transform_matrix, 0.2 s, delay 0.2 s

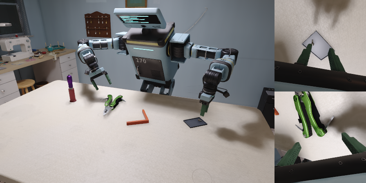R 453 -171 111, -7 46 -88, 28 -84 -46, 110. L 420 537 87, 1 -6 -100, 99 -11 1, 44. Base. Camera 1366 670 601, -78 -47 -40, -52 86 0
right matrix: 0.959 0.275 -0.070 0.453 0.275 -0.842 0.464 -0.171 0.069 -0.464 -0.883 0.111; gripper: 0.110
left matrix: 0.108 0.994 0.006 0.420 0.992 -0.107 -0.062 0.537 -0.061 0.012 -0.998 0.087; gripper: 0.044
base: 0.000 0.000 0.000

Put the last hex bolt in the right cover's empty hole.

left matrix: -0.046 0.999 0.008 0.415 0.996 0.046 -0.076 0.546 -0.076 0.005 -0.997 0.064
